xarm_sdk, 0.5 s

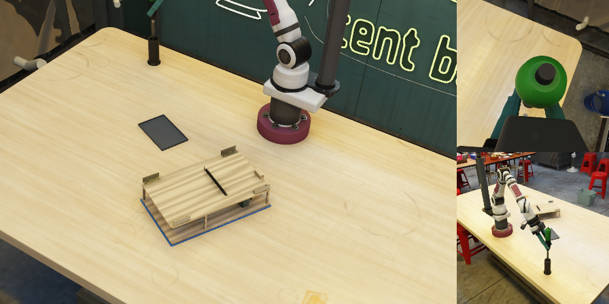R -63 -561 211, 19 -51 -84, -94 -34 0, 30. Camera 1498 624 1301, -66 -36 -66, -52 85 5
arm.set_servo_cartesian([-62.6, -560.6, 211.4, -180.0, -33.1, -70.1])
arm.set_gripper_position(322)

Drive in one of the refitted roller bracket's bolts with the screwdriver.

arm.set_servo_cartesian([-2.8, -515.3, 241.8, -178.7, -31.9, -65.3])
arm.set_gripper_position(0)
